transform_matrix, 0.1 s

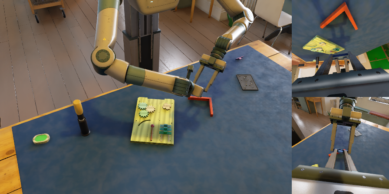R 529 -8 919, -34 72 -61, 90 43 0, 28. L 521 11 913, 34 -73 -59, 91 43 0, 63. Base. Camera 1210 -671 1736, -64 34 -69, 47 88 0
right matrix: -0.260 0.905 -0.337 0.529 0.551 0.426 0.718 -0.008 0.793 0.001 -0.609 0.919; gripper: 0.028
left matrix: -0.255 0.905 0.341 0.521 0.537 0.425 -0.729 0.011 -0.804 -0.003 -0.594 0.913; gripper: 0.063
base: 0.000 0.000 0.000

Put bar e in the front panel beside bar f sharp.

right matrix: -0.260 0.905 -0.337 0.530 0.551 0.426 0.718 -0.008 0.793 0.001 -0.609 0.920; gripper: 0.000
left gripper: 0.054
